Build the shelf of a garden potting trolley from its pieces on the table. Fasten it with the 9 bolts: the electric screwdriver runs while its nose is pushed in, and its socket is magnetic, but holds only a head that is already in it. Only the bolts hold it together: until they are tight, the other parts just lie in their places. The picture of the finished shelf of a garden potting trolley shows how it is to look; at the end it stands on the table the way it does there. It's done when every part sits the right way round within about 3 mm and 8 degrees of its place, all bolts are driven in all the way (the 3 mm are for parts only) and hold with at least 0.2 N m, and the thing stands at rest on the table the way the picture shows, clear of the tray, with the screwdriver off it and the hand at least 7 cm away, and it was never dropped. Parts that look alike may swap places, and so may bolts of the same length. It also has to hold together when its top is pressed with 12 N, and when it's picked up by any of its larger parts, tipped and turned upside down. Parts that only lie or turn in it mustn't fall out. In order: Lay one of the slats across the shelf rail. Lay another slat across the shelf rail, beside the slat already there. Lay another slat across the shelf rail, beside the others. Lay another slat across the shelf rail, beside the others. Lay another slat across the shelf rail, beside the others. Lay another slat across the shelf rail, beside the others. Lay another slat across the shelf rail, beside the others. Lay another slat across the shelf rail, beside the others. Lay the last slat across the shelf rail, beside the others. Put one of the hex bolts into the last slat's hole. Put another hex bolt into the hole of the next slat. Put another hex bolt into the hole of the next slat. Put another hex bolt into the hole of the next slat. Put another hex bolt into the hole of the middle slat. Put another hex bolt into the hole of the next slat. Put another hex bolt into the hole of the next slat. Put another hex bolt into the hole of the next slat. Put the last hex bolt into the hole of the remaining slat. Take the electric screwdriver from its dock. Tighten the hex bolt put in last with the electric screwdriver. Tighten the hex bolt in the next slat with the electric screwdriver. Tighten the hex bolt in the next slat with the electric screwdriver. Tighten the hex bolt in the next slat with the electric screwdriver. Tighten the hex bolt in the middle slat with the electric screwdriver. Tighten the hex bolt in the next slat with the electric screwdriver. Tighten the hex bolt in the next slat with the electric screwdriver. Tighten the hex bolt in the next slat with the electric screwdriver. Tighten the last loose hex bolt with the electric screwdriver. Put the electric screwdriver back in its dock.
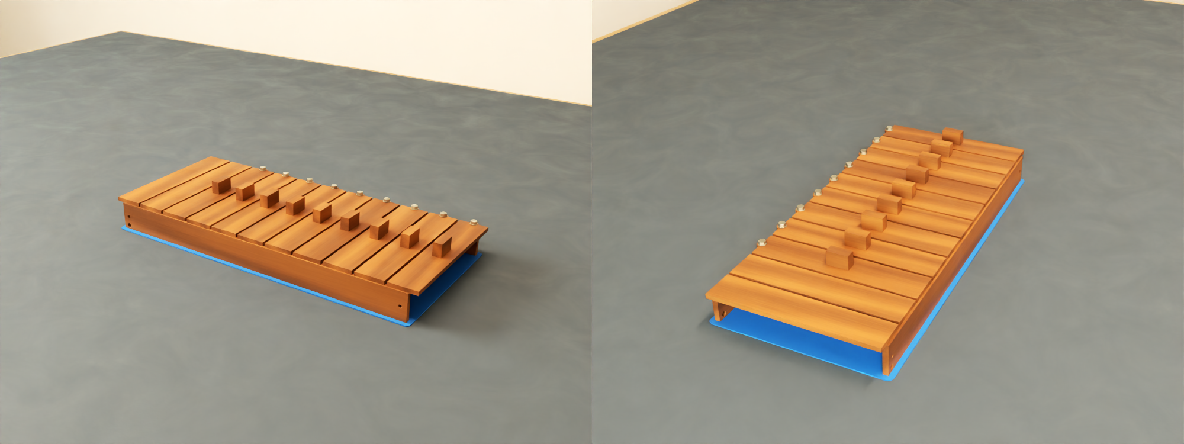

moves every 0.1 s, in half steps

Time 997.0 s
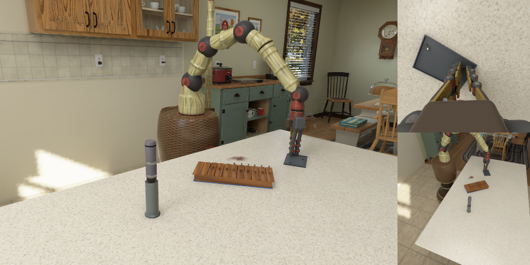C516 R621614572500600500482500598013e558473618

R496504502
R498504501500498500500
R496504500
R497500499
hold
R498496501500500500493
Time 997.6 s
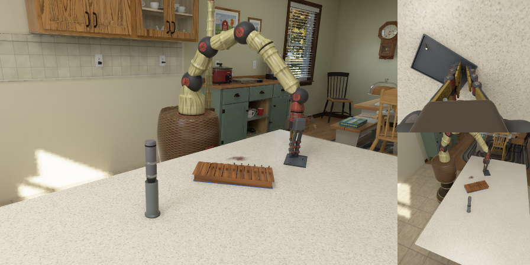C516 R621616572500600500481500598013e559474617

hold
hold
hold
hold
hold
